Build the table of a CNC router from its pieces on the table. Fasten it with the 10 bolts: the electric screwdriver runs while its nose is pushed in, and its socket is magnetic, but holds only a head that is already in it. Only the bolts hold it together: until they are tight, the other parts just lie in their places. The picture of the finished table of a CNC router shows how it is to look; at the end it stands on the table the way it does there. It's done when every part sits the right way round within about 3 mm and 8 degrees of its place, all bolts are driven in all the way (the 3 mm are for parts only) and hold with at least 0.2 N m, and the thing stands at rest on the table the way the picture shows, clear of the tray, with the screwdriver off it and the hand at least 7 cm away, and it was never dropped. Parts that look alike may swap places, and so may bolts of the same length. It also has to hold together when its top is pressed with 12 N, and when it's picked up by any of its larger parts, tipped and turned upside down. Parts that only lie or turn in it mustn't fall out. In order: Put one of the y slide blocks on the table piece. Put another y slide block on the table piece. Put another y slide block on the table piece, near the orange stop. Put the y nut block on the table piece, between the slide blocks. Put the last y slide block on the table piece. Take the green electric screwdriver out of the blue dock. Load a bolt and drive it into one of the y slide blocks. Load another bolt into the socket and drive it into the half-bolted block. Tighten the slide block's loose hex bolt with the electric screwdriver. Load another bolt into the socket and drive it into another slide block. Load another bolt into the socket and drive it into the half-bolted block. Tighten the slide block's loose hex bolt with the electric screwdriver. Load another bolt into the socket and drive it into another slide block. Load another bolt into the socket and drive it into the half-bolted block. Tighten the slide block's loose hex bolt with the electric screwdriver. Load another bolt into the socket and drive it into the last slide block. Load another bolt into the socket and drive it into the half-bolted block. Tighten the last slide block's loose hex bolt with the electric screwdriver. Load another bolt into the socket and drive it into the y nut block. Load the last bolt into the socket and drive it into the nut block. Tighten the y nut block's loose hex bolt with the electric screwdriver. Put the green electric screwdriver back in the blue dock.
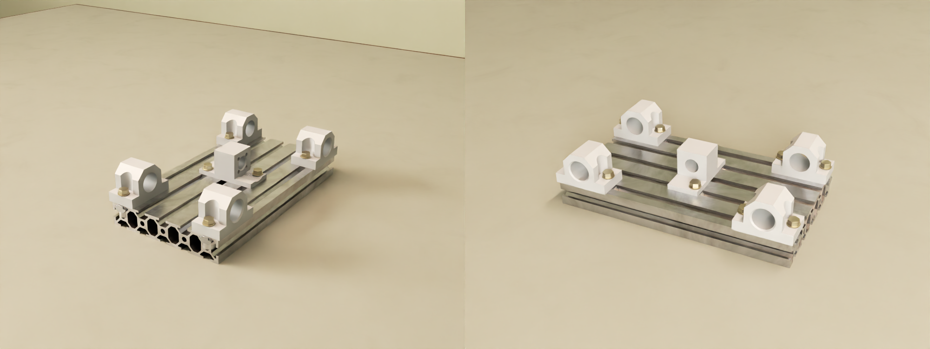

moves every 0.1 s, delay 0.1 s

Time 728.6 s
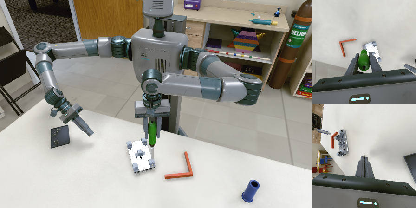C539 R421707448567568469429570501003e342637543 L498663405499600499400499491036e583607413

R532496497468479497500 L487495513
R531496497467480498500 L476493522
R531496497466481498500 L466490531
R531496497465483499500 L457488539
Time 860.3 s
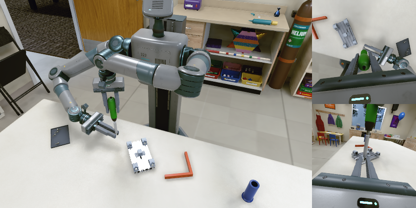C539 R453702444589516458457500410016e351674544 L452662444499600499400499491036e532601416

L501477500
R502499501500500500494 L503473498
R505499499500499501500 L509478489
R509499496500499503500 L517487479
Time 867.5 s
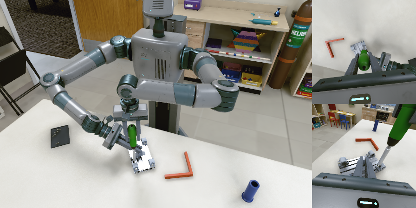C539 R484706422586546479477500403009e366654492 L478670408499600499400499491036e563611409

hold
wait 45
L500499500
L499499500
L498500499
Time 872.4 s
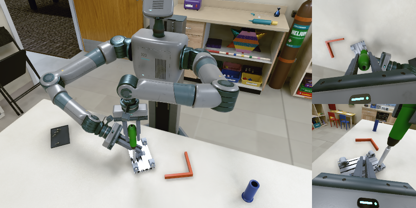C539 R484706422586546479477500403009e366654492 L478670407499600499400499491036e563611409

hold
hold
L501500500
L501502501
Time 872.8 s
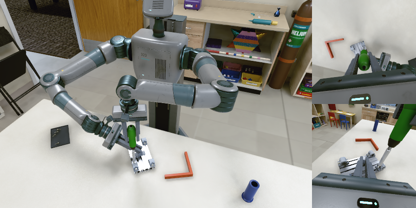C539 R484706422586546479477500403009e366654492 L477670407499600499400499491036e562612409

L501504501
L500505501
L500505501
L500505501
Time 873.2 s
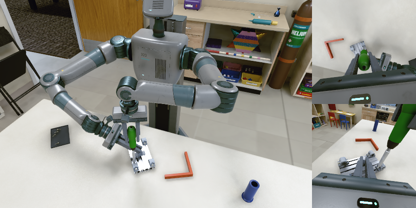C539 R484706422586546479477500403009e366654492 L477672407499600499400499491036e562613409

hold
hold
hold
hold
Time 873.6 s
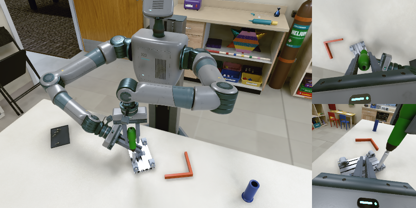C539 R484706422586546479477500403009e366654492 L477673407499600499400499491036e562613409

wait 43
L501499501
L502500500
L502501500
L502502501
L501502501
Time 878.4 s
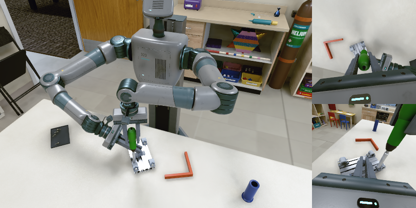C539 R484706422586546479477500403009e366654492 L477674407499600499400499491036e563614409

L501502501
L501503501
R500504501
L501504501
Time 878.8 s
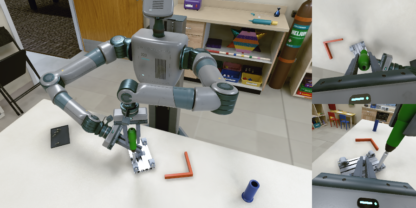C539 R484706422586546479477500403009e366654492 L477674407499600499400499491036e563614409

hold
L501504500
hold
hold
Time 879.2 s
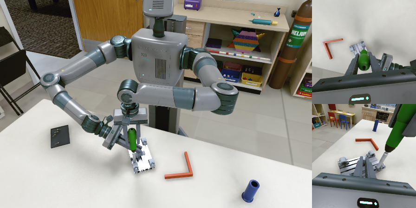C539 R484706422586546479477500403009e366654492 L477675407499600499400499491036e563615409

hold
hold
L501503501
hold
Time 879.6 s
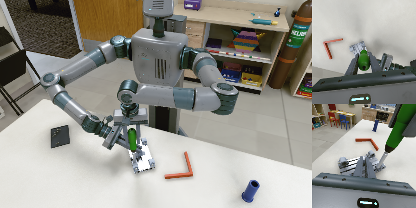C539 R484706422586546479477500403009e366654492 L477675407499600499400499491036e563615409

L501503500
L501503500
hold
hold
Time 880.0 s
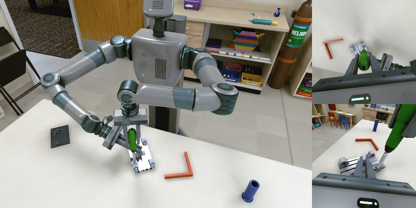C539 R484706422586546479477500403009e366654492 L477675407499600499400499491036e563615409

hold
hold
hold
hold
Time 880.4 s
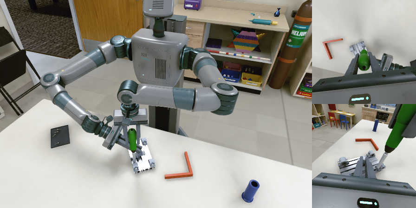C539 R484706422586546479477500403009e366654492 L477675407499600499400499491036e563615409

hold
hold
hold
hold
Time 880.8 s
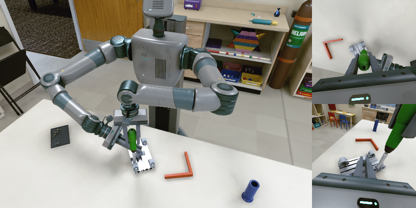C539 R484706422586546479477500403009e366654492 L477675407499600499400499491036e563615409

hold
hold
hold
L501503501
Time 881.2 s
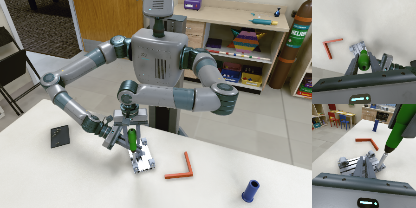C539 R484706422586546479477500403009e366654492 L477675407499600499400499491036e563615409

hold
hold
hold
hold
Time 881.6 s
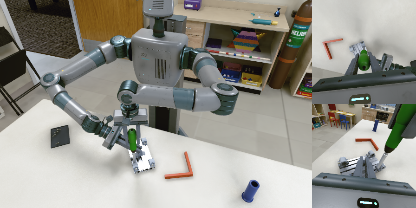C539 R484706422586546479477500403009e366654492 L477676407499600499400499491036e563615409

L501503500
hold
L501503500
hold
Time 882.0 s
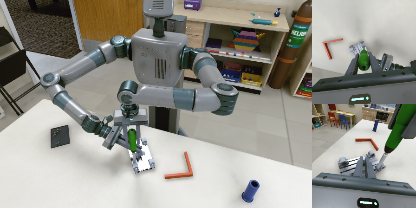C539 R484706422586546479477500403009e366654492 L477676407499600499400499491036e563615409

L501503500
hold
hold
hold
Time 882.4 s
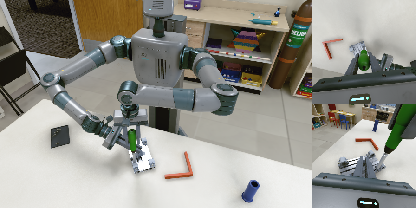C539 R484706422586546479477500403009e366654492 L477676407499600499400499491036e563615409

hold
L501503501
hold
hold
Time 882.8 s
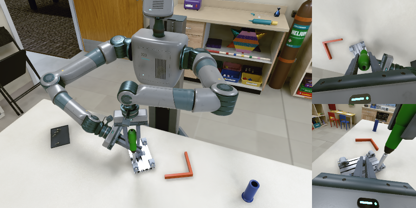C539 R484706422586546479477500403009e366654492 L477676407499600499400499491036e563615409

L501503500
hold
L501503500
hold
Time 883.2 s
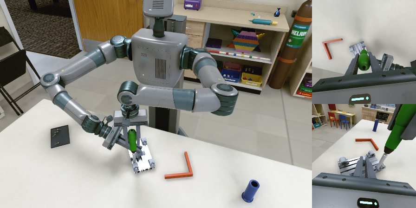C539 R484706422586546479477500403009e366654492 L477676407499600499400499491036e563615409

hold
hold
L501503501
hold
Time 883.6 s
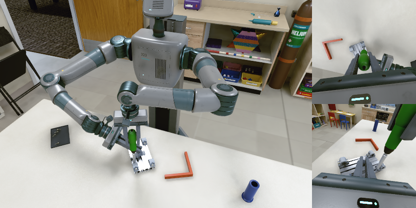C539 R484706422586546479477500403009e366654492 L477676407499600499400499490036e563615409

hold
hold
hold
hold
